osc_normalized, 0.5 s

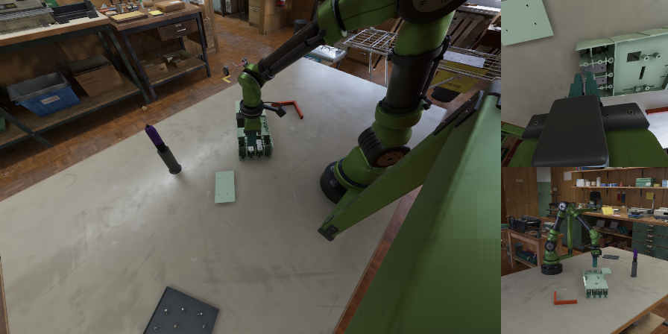R 327 148 103, 0 0 -100, 78 -63 0, 9. Camera 31 449 536, 41 -41 -81, -71 -71 0

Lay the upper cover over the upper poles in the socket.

[-0.002, 0.003, 0.057, 0.000, 0.000, 0.000, 0.79]
